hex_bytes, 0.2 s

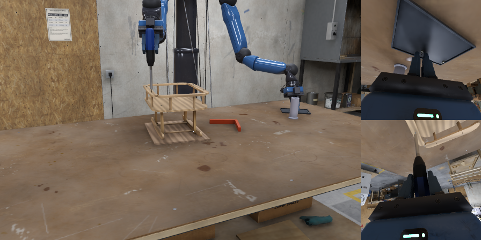R -114 50 1199, 1 78 -62, 100 0 2, 36. L 626 387 1626, 6 91 -42, 99 0 13, 10. Base. Camera 406, 0 26 96, 100 0 0

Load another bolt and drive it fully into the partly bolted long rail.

80C800811800800800FF2800800800800800800E4B800800800
